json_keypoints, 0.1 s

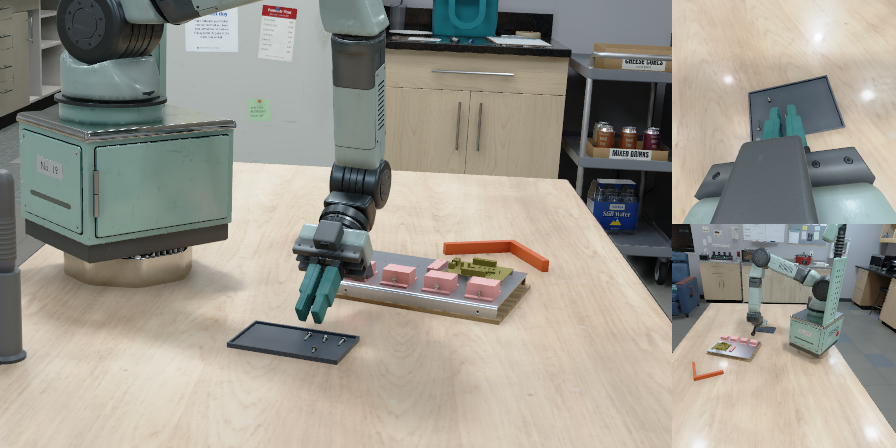R 399 27 41, 36 -70 -62, -89 -46 0, 11. Camera 1439 -890 502, -71 66 -24, 67 74 4
{"arm": {"points": [355.8, 110.4, 114.7, 413.1, 33.8, 40.5, 385.6, 19.5, 40.6]}}

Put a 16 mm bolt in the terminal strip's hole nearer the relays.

{"arm": {"points": [356.6, 110.1, 103.9, 414.0, 33.5, 29.8, 386.5, 19.2, 29.8]}}
